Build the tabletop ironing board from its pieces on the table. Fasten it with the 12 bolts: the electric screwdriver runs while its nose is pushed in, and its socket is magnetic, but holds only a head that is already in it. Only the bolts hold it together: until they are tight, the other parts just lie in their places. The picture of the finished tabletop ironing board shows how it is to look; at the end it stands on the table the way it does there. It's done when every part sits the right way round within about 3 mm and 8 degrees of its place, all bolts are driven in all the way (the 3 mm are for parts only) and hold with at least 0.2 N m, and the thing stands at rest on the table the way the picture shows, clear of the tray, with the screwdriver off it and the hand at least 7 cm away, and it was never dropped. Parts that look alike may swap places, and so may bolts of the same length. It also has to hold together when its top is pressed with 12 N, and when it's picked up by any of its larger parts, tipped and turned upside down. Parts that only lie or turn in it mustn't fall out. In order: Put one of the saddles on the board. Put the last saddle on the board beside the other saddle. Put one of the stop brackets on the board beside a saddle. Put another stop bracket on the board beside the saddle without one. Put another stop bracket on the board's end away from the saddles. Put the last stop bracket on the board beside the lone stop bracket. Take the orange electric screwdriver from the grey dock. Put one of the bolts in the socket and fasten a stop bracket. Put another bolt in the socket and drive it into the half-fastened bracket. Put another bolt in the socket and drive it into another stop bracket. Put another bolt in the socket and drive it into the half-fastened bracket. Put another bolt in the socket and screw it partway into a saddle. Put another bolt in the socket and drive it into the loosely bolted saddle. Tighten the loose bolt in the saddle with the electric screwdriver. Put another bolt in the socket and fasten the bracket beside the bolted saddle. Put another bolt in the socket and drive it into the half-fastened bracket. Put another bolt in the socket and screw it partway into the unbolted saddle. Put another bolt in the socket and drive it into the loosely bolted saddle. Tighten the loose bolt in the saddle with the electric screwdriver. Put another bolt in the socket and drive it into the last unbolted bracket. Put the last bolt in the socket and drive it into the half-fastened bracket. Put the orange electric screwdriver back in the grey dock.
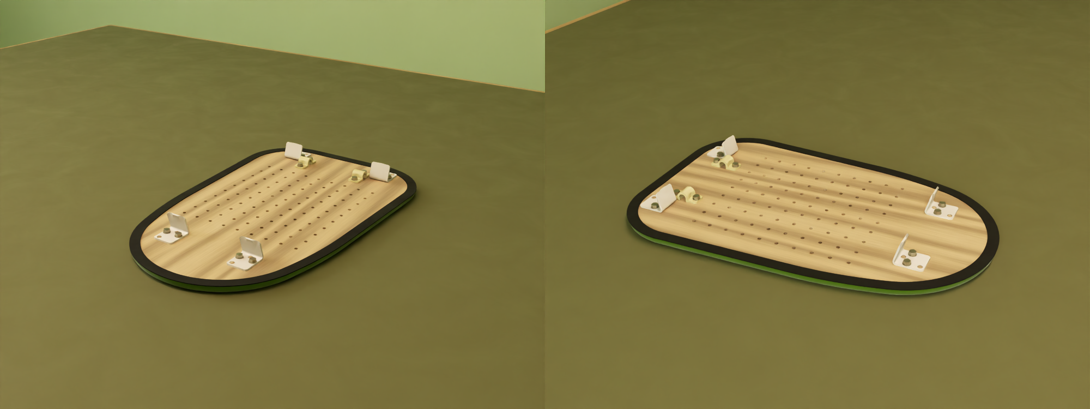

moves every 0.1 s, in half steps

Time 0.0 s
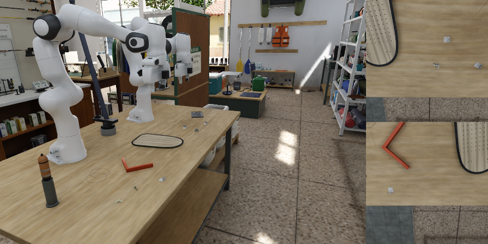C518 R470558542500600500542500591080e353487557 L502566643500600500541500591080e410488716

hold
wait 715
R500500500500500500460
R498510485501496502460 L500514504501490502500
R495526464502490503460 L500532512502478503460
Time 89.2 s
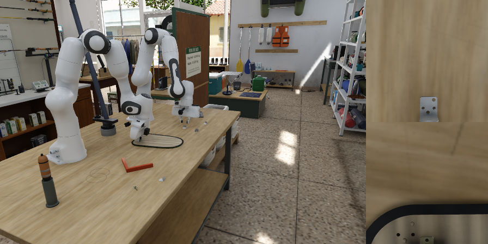C518 R430648604476597508530499595013e391501569 L501642665490597476407499538034e459497704

hold
hold
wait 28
R500488500
R500468500
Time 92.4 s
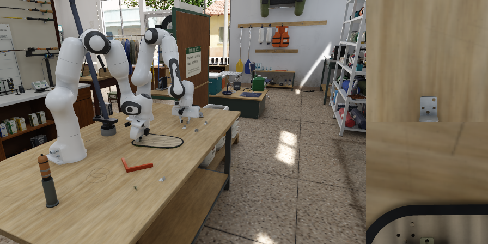C518 R429648604476597508530499595018e391501569 L501642665490597476407499538034e459497704

R504450486500496500523
R506446455499490503500
R512454424499484503500
R514470404499478503500
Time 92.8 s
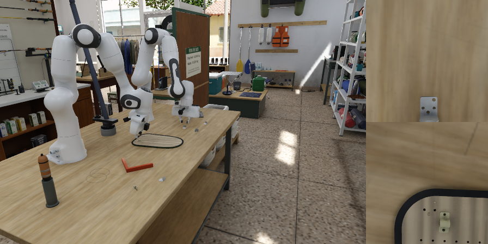C518 R431638596476597506523499597041e380494565 L501642665490597476407499538034e459497704

R515482394499476503500
R515488390500476504500
R515488390500476504500 L502500499
R517488389499476503500
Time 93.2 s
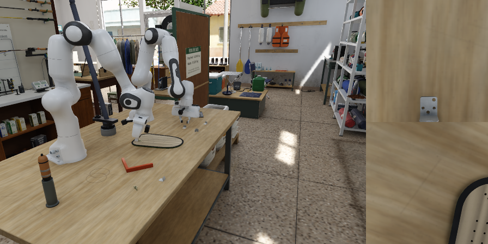C518 R434634573473596503505499600041e377492559 L501642665490597476407499538034e459497704

R517490389498476501500 L500500500
R514492388498476504500
R514494388498476504500
R517494386498476501500
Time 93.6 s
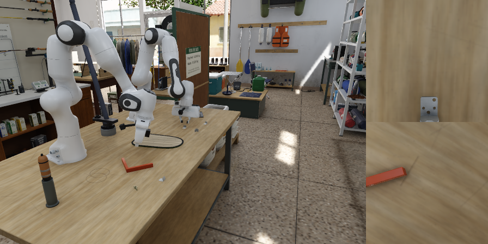C518 R437632549471596497486499599041e377492553 L501642665490597476407499538034e459497704

R517496386498476501500
R517498386497476502500
R517500389498476504500
R517502389498476504500
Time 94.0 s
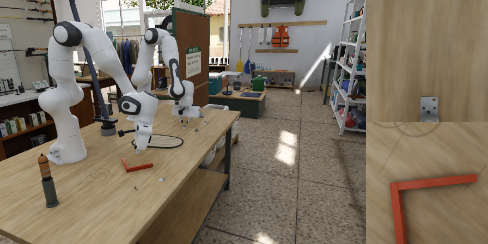C518 R441632526471595491468499595041e380494547 L501642665490597476407499538034e459497704

R517502389498476501500
R517504389498476501500
R519508390497476502500
R518510388496476500500
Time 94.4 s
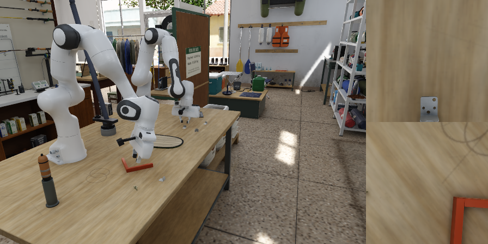C518 R445632502471595486452499588041e385497540 L501642665490597476407499538034e459497704

R518514391497476499500
R516516396498476501500e531528470
R513526414497480502500
R511534438496486500500
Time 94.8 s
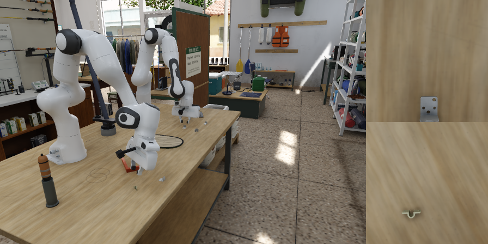C518 R448635483473594481439498579041e391503533 L501642665490597476407499538034e459497704

R507542464497492499500
R504540484
R501530495
R500516500
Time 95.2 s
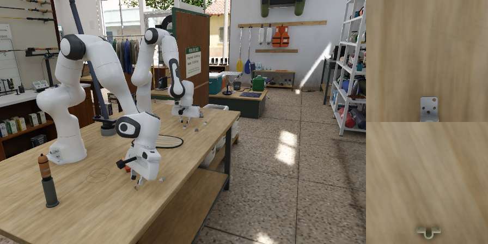C518 R449643476474594478435499576041e396508530 L501642665490597476407499538034e459497704

R500504500
hold
hold
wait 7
R500508500
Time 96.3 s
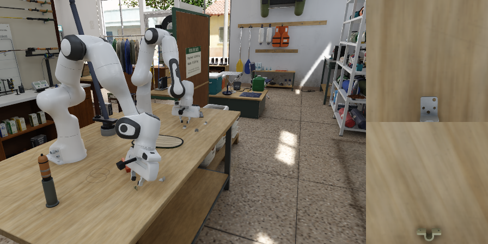C518 R449644476474594478435500576041e396509530 L501642665490597476407499538034e459497704

R498518501
R497526502
R497524502500502500500
R498520501
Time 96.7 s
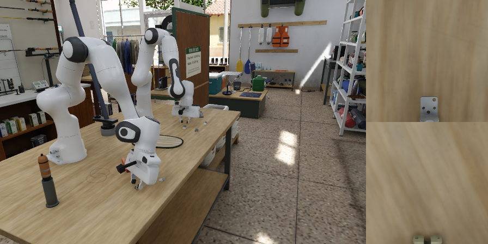C518 R448648476474594478435500576041e399511529 L501642665490597476407499538034e459497704

R500512500
R500508500
hold
hold
